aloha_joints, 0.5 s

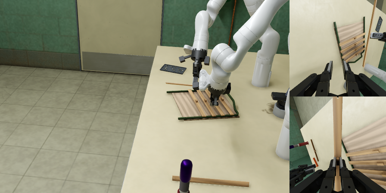R joints 12 32 -18 110 -55 29 8, 455 38 170, 7 63 -77, -20 -75 -63, 7. L joints -15 19 -3 123 -40 53 41, 384 234 180, 1 -55 -84, 1 -84 55, 26. Camera 543 1535 884, 9 -87 -48, -99 -12 3
[-0.269, 0.325, -0.054, 2.148, -0.707, 0.930, 0.713, 0.30, 0.207, 0.551, -0.317, 1.916, -0.965, 0.501, 0.142, 0.08]

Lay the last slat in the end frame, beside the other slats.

[-0.350, 0.338, 0.078, 2.139, -0.470, 0.872, 0.753, 0.30, 0.694, 0.520, 0.213, 1.887, -0.893, 0.555, -0.371, 0.00]
